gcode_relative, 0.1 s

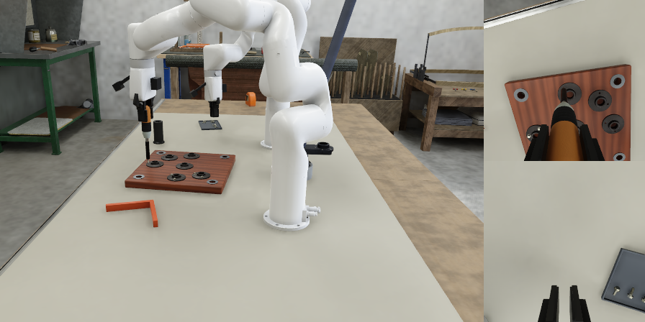R 327 -480 103, -5 14 -99, 44 -89 -15, 11. L 512 5 210, -1 -1 -100, -24 -97 1, 31. Camera 164 1414 565, 2 -94 -34, -100 -3 2

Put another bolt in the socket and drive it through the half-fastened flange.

T1 G91 G1 X-2.3 Y-15.5 Z-3.8 A-2.8 B2.5 C-2.3 S11.0
T2 G91 G1 X0.0 Y0.0 Z0.0 A0.0 B0.0 C0.0 S19.6
